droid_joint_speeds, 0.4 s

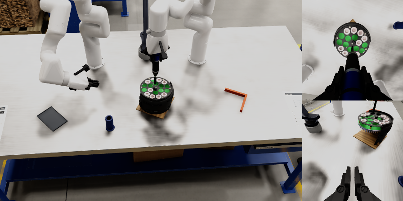R joints -14 9 -12 132 42 88 -153, 386 -307 146, -22 83 -51, 97 26 0, 8. L joints 32 -3 10 103 1 79 56, 407 20 331, 0 -1 -100, 26 -96 1, 34. Camera 1558 -116 1337, -65 7 -75, 8 100 2

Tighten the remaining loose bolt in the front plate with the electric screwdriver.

[0.00, 0.00, 0.00, 0.00, 0.00, 0.00, 0.00, 0.90, 0.10, -0.15, 0.12, 0.13, 0.04, 0.01, 0.21, 1.00]
